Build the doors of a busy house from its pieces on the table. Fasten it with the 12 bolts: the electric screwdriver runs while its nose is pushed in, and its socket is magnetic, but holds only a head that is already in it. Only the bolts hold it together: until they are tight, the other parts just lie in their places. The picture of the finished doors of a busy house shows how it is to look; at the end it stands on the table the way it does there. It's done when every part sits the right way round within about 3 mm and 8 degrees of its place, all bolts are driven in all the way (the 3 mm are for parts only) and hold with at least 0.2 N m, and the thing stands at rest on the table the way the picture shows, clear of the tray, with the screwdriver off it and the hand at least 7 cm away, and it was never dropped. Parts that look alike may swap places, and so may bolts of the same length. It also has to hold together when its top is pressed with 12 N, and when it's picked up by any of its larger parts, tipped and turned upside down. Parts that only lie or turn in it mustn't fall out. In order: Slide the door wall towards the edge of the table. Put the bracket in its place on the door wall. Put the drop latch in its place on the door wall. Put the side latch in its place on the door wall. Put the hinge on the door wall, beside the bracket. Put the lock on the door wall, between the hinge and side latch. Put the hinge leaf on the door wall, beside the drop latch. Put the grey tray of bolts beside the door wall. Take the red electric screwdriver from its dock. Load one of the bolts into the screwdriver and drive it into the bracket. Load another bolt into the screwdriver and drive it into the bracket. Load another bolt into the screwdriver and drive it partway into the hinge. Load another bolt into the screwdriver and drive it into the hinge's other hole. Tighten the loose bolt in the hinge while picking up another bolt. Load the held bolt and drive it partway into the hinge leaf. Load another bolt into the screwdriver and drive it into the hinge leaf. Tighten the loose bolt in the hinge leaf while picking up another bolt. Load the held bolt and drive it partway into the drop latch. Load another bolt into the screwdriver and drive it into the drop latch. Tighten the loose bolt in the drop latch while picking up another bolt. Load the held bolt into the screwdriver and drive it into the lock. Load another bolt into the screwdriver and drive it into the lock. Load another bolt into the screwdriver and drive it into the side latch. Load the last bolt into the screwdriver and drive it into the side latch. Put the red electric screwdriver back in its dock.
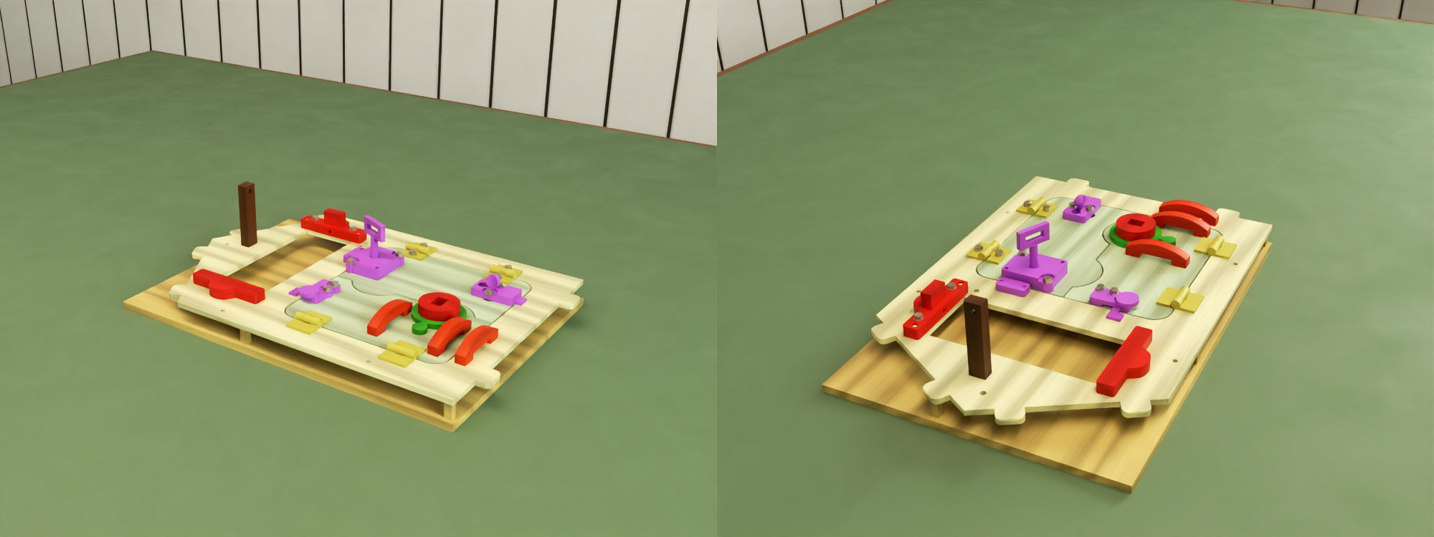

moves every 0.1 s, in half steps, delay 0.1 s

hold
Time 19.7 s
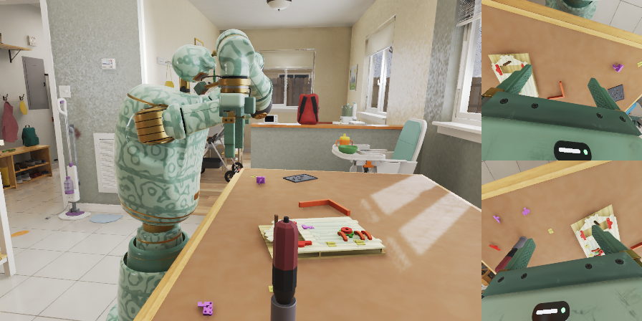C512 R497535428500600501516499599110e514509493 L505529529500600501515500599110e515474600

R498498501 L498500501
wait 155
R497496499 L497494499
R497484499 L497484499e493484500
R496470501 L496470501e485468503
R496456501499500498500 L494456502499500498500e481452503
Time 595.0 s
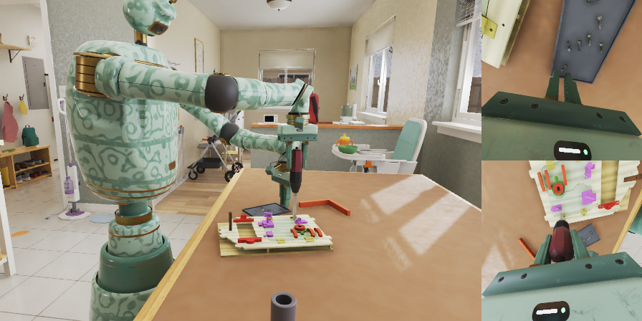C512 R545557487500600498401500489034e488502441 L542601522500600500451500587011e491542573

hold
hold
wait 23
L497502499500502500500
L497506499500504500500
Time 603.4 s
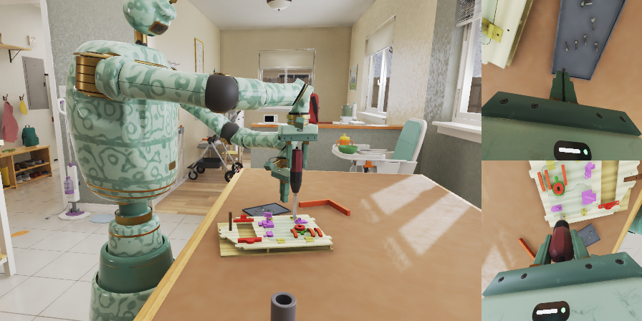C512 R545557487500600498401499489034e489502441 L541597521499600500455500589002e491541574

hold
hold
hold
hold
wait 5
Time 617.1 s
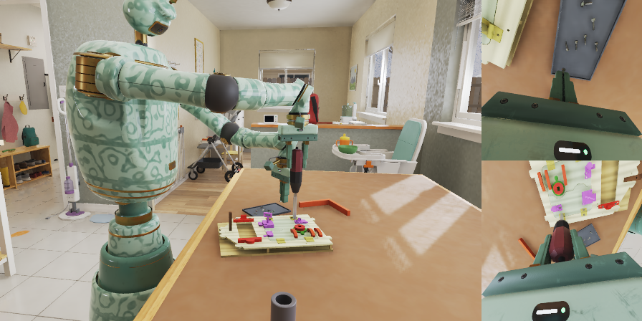C512 R545557487500600498401499489034e489502441 L541597521499600500455500589002e491541574

hold
hold
hold
hold
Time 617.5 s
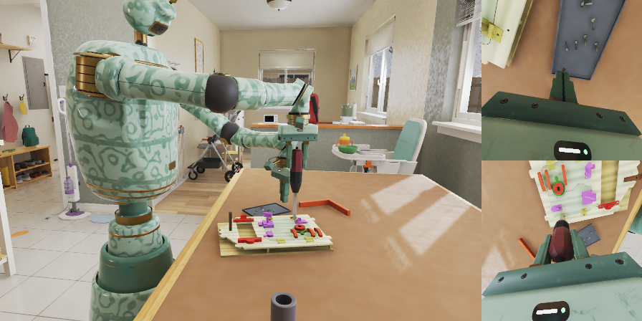C512 R545557487500600498401499489034e489502441 L541597521499600500455500589002e491541574

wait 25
L499496498500502500500
L496488493502508499500
L491482487504522495500
L488480482507548493500
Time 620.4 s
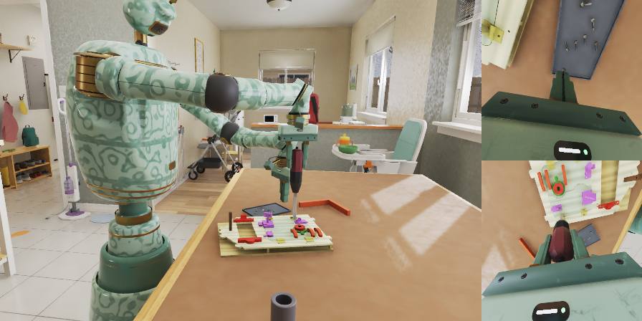C512 R545557487500600498401499489034e489502441 L541596521500600501458499591002e492541573

L486484478512570489500
L486490478515584487500
L486494478518592488500
L486494478519594489500
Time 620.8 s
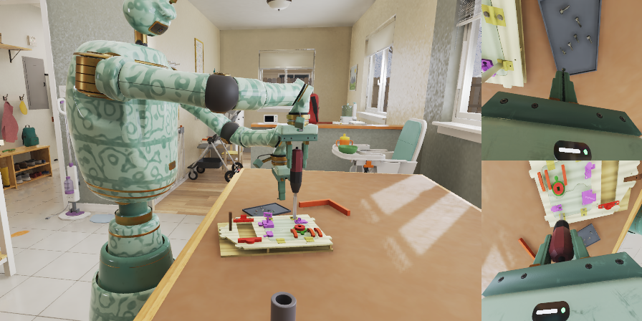C512 R545557487500600498401499489034e488502441 L538593517509599506500494600002e492541572

L486494478522594490500
L486496478524594489500
L487496477527594489500
L489494476528592491500
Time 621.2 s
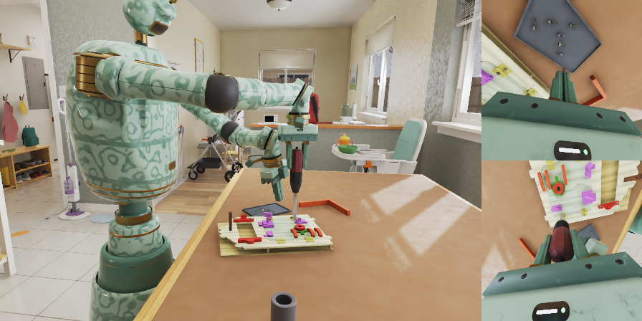C512 R545557487500600498401499489034e489502441 L536592512523597511562477575002e492541572

L488494475530592492500
L486494476533592492500
L485494474535590491500
L487494473537590490500e513480491
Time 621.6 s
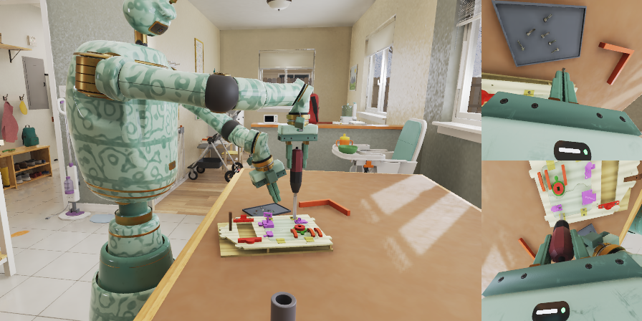C512 R545557487500600498401499489034e489502441 L533591507537592512591462515002e493539570

L487494473541588489500
L488492475543588488500
L485492474543586488500
L487492473547584488500
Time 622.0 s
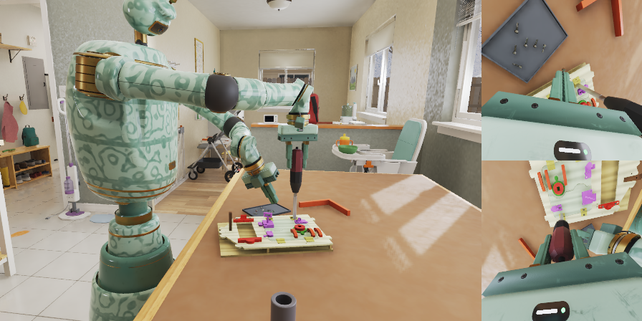C512 R545557487500600498401499489034e488502441 L530590500553585508571462440002e497534568

L486494471549582487500
L488494472549580487500
L491498475546572486500e515470480
L501508483535556488500
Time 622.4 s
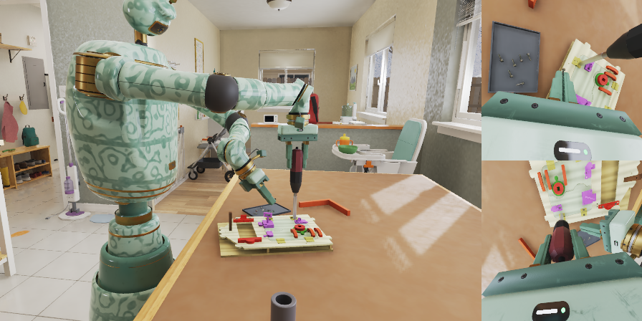C512 R545557487500600498401499489034e488502441 L527590495564577502520486403002e499529563

L514520488523536492500
L523530494509516496500
L525532498
L520528501
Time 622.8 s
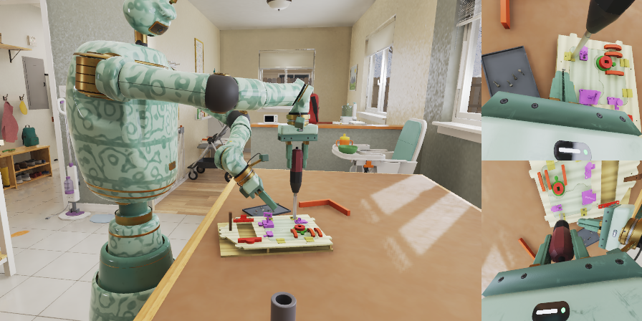C512 R545557487500600498401499489034e489502441 L531594493568573499498500400002e499528560

L510520501
L501516502
L498512501500500500500
L498508501
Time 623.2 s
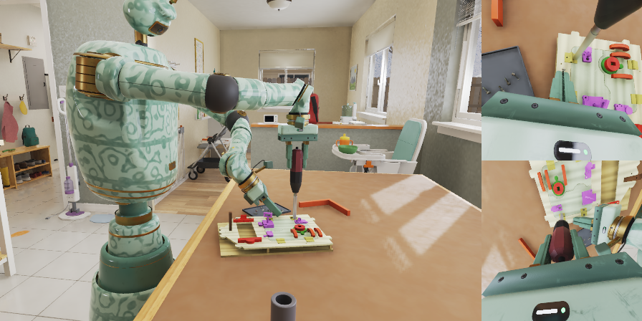C512 R545557487500600498401499489034e489502441 L533599493568573498498499400002e498529560

L497510502
hold
L497512502
hold
